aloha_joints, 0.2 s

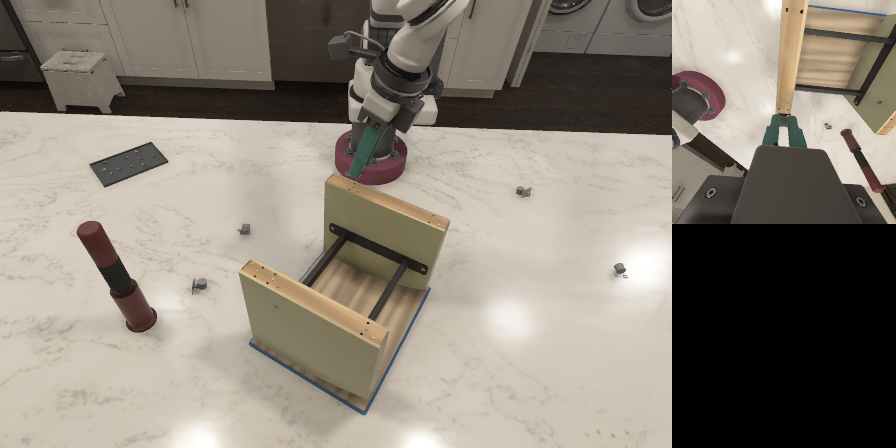R joints -1 10 110 -37 81 -77, 309 -51 233, -13 -22 -97, 87 -49 0, 12. Camera 796 -96 610, -69 2 -72, -1 100 4
[-0.011, 0.177, 1.911, -0.648, 1.417, -1.343, 0.15]

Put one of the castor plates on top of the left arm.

[-0.009, 0.181, 1.922, -0.637, 1.393, -1.333, 0.00]
